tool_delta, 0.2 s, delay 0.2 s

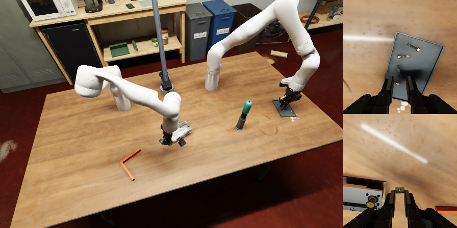R -50 817 510, -8 99 9, -74 0 -68, 16. L 679 872 794, 0 100 0, 96 0 29, 23. Camera 923, -4 76 65, 100 5 0

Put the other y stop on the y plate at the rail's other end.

R474491494502531453484 L500500500500500500500
